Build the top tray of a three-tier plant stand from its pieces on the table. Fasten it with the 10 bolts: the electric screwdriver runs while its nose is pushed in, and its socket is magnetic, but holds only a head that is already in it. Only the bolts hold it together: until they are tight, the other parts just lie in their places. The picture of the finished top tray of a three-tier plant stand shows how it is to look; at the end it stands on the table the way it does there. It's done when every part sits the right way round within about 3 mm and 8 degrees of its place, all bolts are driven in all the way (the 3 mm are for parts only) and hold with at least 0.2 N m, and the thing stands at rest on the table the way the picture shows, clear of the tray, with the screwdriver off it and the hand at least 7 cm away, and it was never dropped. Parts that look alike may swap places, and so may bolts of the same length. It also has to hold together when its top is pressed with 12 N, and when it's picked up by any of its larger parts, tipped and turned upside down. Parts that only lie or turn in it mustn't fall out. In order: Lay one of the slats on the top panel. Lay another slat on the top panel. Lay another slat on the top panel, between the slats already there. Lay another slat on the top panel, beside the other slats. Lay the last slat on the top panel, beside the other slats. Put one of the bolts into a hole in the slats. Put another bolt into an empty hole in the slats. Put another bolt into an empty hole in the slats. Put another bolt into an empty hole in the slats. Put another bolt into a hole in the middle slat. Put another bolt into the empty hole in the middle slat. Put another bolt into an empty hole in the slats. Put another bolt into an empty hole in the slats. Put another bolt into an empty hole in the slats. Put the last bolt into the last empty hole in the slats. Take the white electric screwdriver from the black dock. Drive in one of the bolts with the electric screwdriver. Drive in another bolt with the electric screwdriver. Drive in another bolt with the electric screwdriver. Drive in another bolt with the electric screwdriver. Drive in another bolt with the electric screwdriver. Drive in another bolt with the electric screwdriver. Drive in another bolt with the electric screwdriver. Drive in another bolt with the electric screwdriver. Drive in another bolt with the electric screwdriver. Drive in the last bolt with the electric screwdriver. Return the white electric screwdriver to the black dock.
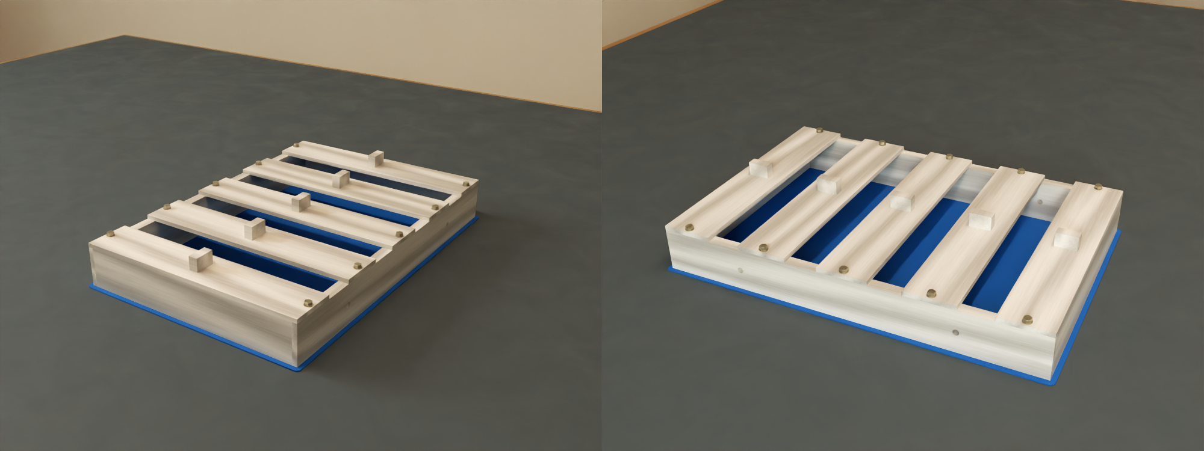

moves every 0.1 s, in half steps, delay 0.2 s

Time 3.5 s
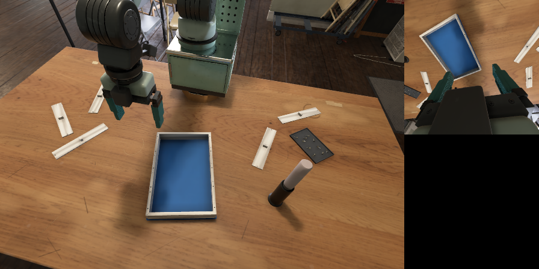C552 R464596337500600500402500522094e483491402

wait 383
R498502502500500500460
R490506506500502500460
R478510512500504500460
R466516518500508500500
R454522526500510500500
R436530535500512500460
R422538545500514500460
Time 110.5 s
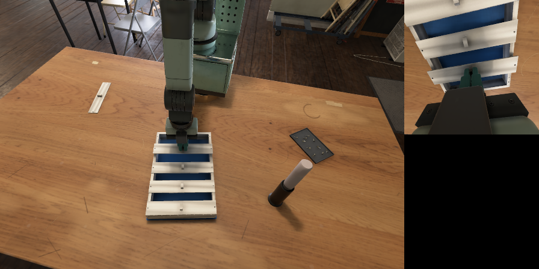C552 R488648352500600500400500497007e490512378

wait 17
R498506500
R498512500
R498514500
R500514500
R500510500
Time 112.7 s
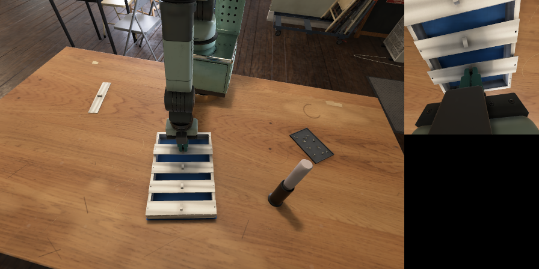C552 R488650352500600500400500497007e490513377

R500508500
R500506500
hold
R502504500
hold
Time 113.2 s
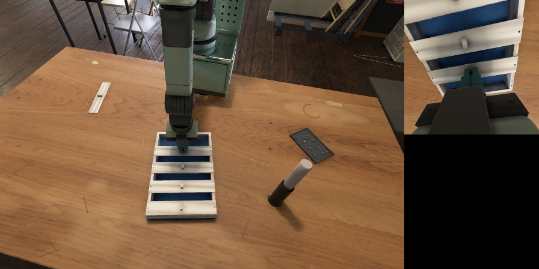C552 R488651352500600500400500497007e490515376

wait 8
R502504500500500500517
R502502500
hold
hold
R500500500
hold
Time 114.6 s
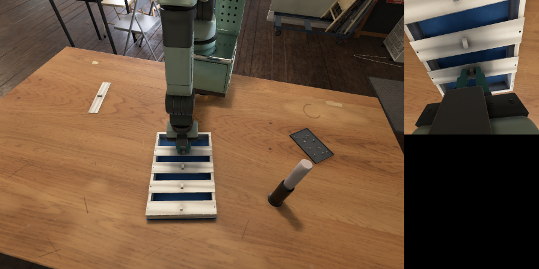C552 R489652352500600500400500497024e490515376

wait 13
R500498500
R500490500
R496482502500502500500
R484472508500506500500
R466468518500514500500
R440470533500524500500
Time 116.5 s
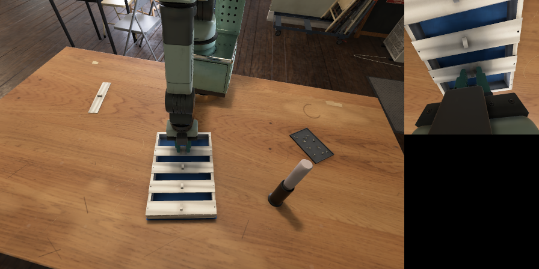C552 R488649352500600500400500498024e490512378

R420476543500532500500
R408482549500536500500
R402486551500538500500
R398486553500540500500
R402486555500538500500
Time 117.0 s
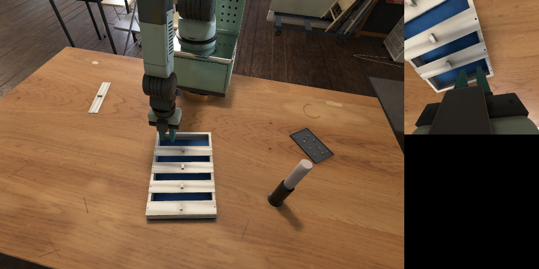C552 R467642363500600499404500526024e475506386

R400486557500538500500
R400488559502540500500
R405494561502540500500
R409496561500540500500
R409500567500542500500
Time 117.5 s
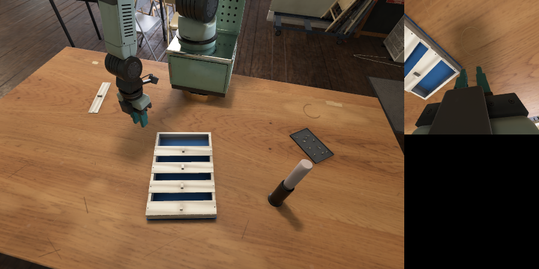C552 R442639377500600500418500557024e459503397

R415504569500540500500
R415508575500540500500
R421508573500538500500
R421510577500540502500
R421514581502540502500
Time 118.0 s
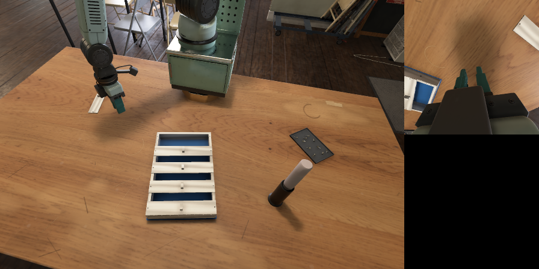C552 R420640395500600500443501582024e444505410

R425518585500540500500
R427518585500540500500
R427518585500540500500
R429518581500538500500
R439518573500534500500
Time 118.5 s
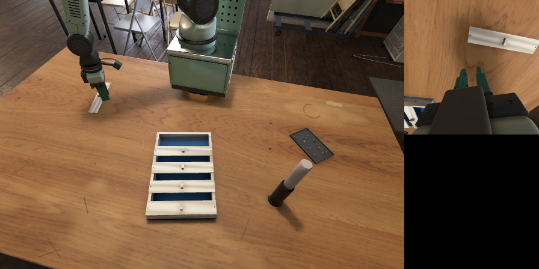C552 R400645416500600500476500597024e431511423

R447516562500528502500e472526524
R460518544500520502500
R472520530500514500500
R486520516502508500500
R496518504
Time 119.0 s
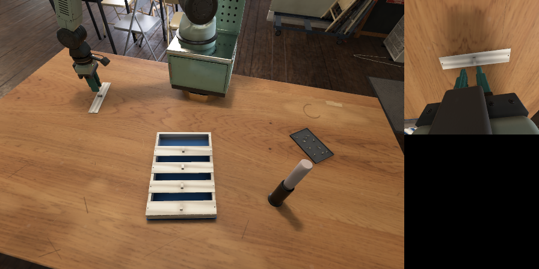C552 R388649430500600500499500600024e424517430

hold
hold
hold
hold
hold
hold
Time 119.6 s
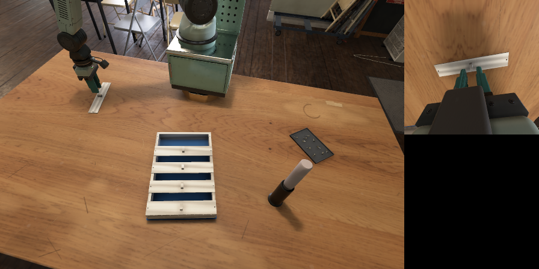C552 R387652430500600500500500600024e423519429

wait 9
R500504500
R502510500
R502518500500502500500
R500528500
R500532498
R500530498
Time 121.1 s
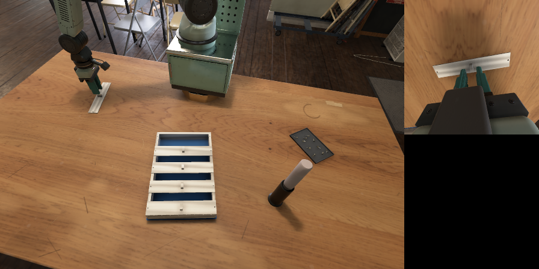C552 R388656430500600501501499600024e421522429

R500522500
R500516500
R500510500
hold
hold
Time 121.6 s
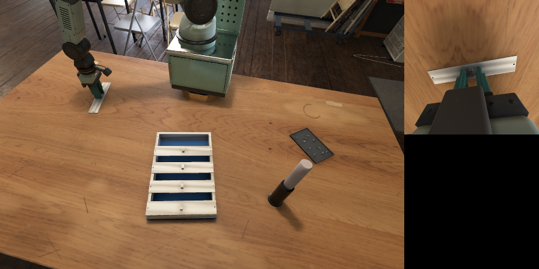C552 R388661430500600501501499600024e419526429

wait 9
R500500500500500500476
hold
hold
hold
hold
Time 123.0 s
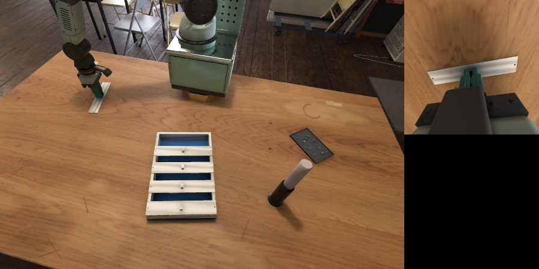C552 R388660430500600500501500600007e418526429

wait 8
R500496500
R500488500
R502476496
R508460490500496500500
R520452476500488500500
R534450456500476500500
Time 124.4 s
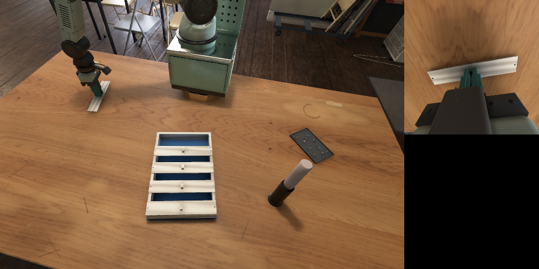C552 R389654429499600500499500600007e421522429

R549458440500468498500
R557466430500464498500
R561470423500462500500
R559474423500462500500
R561476423500462500500
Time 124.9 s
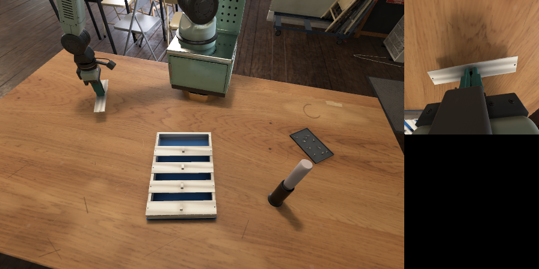C552 R402645412499600500470500595007e431512420

R563478427500462500500
R567480429500462500500
R569484435500462498500
R571488439500462498500
R578490441500460500500
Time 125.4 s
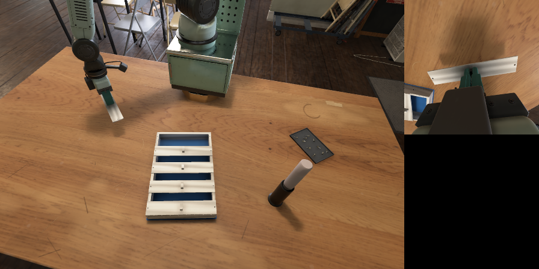C552 R419640395500600500440500580007e444505410

R580492445500462500500
R586494449500462500500
R590496455500462498500
R594498459498462498500
R598502461498460500500
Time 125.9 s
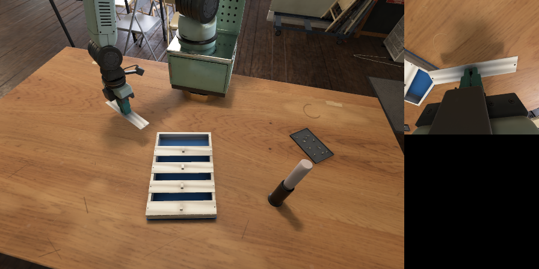C552 R440638382500600500417500555007e456502401

R602508465500460500500
R604508469500460500500
R602508473500462500500
R602508473500464500500
R600510475500464498500
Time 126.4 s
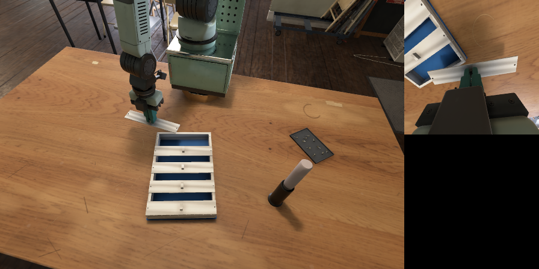C552 R467640374499600500403500523007e472502392

R594512477500466498500
R580514479500472500500
R558518484500480500500
R536526490500488500500
R518528494500494500500
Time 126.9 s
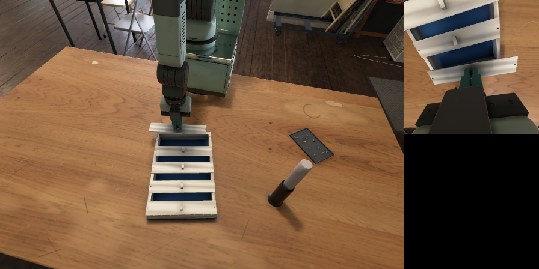C552 R485643369500600500400500500007e488504385

R506524496
R500514500
R500506500
R500502500
hold
